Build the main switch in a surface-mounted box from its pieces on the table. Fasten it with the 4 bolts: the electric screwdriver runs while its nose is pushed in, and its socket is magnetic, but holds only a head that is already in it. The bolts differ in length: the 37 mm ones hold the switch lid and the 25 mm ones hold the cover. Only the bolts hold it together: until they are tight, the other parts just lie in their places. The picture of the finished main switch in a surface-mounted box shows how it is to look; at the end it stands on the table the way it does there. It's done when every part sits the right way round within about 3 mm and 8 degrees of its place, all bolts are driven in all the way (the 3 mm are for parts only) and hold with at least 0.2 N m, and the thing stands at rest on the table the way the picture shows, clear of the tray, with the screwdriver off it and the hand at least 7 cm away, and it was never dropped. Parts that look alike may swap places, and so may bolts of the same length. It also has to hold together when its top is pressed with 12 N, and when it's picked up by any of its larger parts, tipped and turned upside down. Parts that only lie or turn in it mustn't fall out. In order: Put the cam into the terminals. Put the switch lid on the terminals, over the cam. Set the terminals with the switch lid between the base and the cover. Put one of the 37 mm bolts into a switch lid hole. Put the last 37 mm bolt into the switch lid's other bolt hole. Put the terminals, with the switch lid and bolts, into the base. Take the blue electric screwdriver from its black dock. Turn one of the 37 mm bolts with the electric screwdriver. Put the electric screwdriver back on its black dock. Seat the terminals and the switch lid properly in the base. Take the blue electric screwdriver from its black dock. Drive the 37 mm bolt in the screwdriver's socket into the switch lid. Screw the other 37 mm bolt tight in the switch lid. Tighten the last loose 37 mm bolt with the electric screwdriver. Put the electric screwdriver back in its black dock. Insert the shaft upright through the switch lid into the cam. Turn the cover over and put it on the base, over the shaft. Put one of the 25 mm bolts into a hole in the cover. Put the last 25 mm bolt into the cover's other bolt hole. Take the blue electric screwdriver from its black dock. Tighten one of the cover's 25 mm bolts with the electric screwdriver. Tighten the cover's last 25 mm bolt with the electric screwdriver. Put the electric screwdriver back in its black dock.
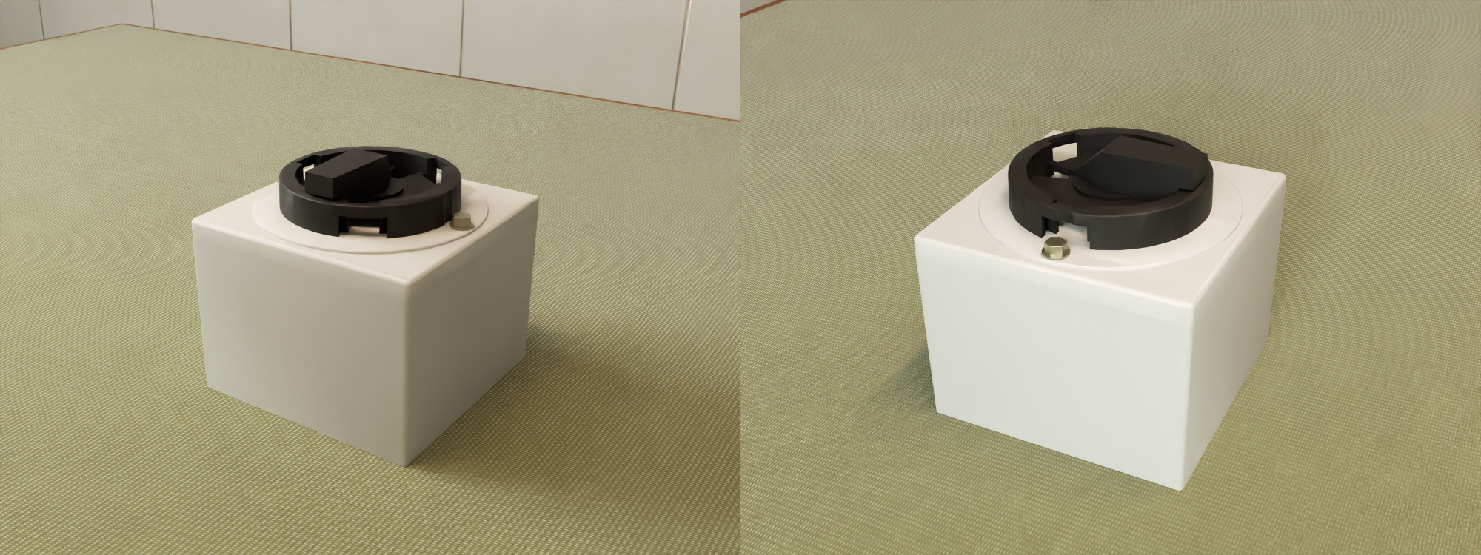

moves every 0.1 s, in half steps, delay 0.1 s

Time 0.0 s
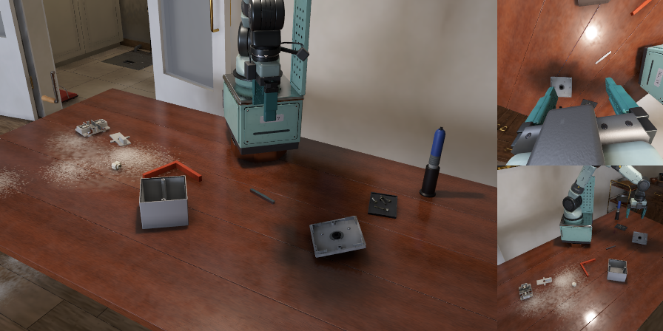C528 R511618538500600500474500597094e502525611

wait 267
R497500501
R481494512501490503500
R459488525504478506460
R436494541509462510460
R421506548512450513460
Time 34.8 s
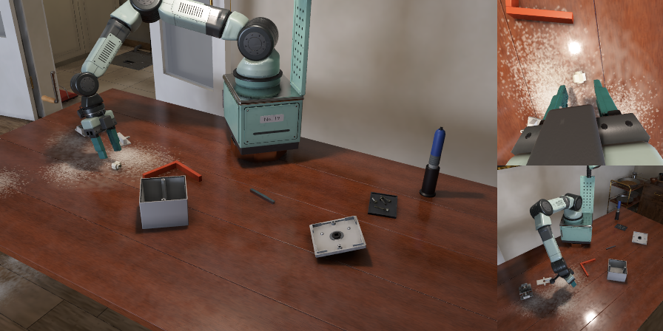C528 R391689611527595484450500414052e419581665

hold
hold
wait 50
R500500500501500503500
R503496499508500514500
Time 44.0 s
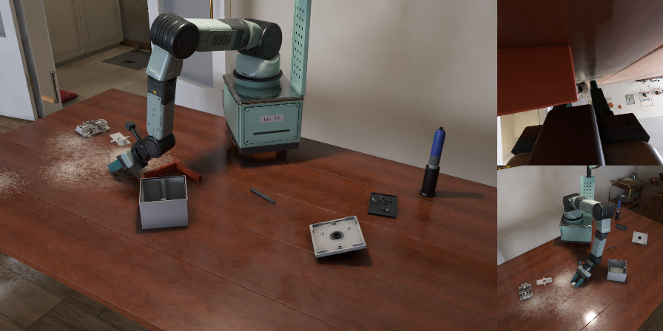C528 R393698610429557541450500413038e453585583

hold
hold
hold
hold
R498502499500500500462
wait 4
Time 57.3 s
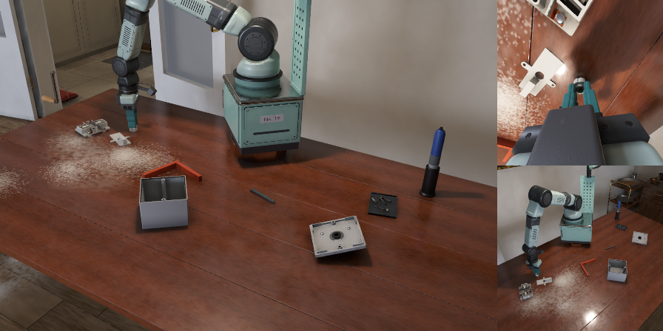C528 R393695680500600500499500600016e426564667

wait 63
R498484499500496500500
R494462500500492500500
R479448499500484500500
R463448497500474500500
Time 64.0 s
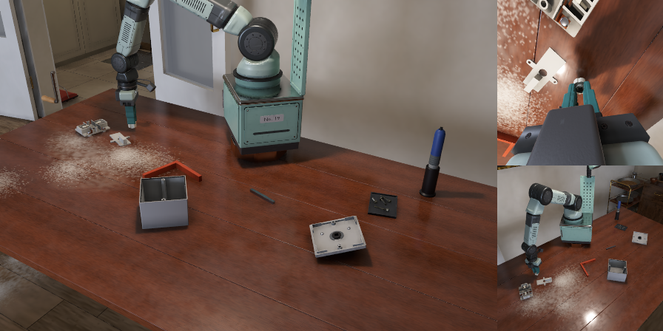C528 R391689680500600500493500600016e429560666

R437452496500462500500
R417460495500454500500
R404474495500450500500
R400490493500450500500
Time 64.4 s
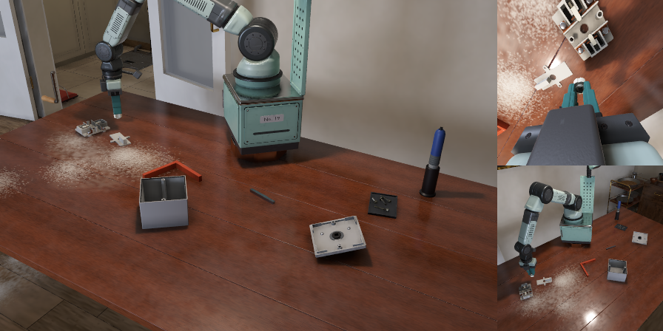C528 R375681679501600500463500593016e428561666

R404504495500452500500
R419518496499458502500
R439528497499466502500
R460536498499474502500
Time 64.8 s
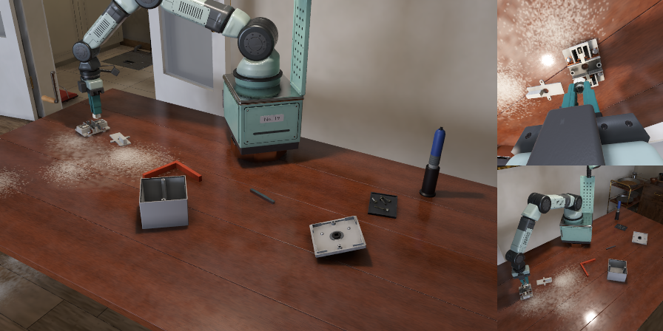C528 R358683679501600500437501577016e422575668

R481528499502486501500
R494512500
hold
R500500500499500502500
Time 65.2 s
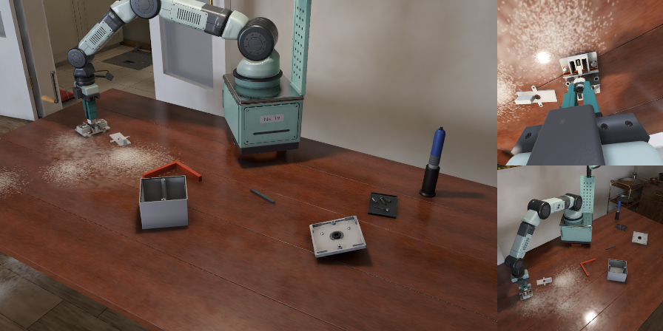C528 R355687679501600500432500573016e420580668

hold
hold
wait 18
R499502502
R499504504
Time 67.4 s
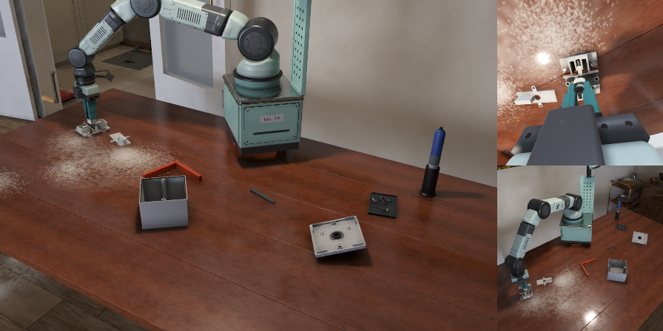C528 R355687678500600500432500573016e420580669

R499506504499500502500
R497508503
R497508501
R499508502
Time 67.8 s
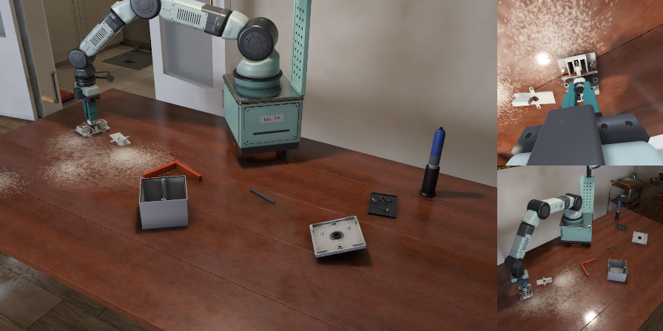C528 R355689679499600500432500573016e420581669

hold
R500502500
hold
hold
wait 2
